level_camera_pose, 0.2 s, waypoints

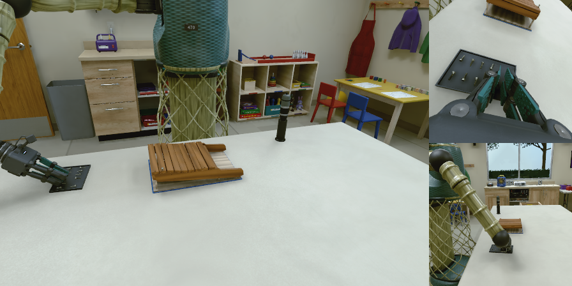R -496 484 707, 77 62 15, 21 -2 -98, 12. Base. Camera 517, 1 45 89, 100 -2 0
R376621427577562515521498402012 B500500500

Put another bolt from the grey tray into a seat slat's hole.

R376621427577563515520498402000
